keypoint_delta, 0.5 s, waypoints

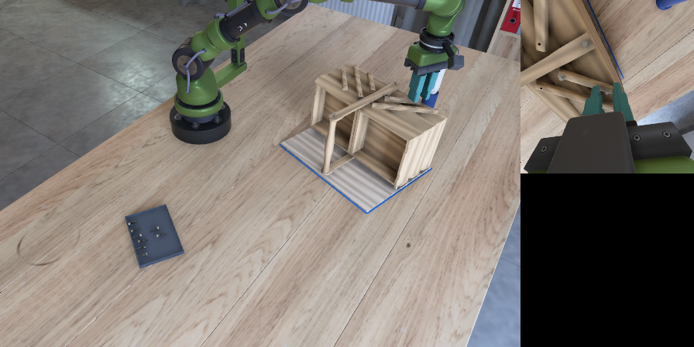R 376 580 877, 0 100 0, 92 0 38, 20. Camera 1533, 0 69 72, 100 -1 0

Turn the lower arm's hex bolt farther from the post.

R505500487491498523491498523
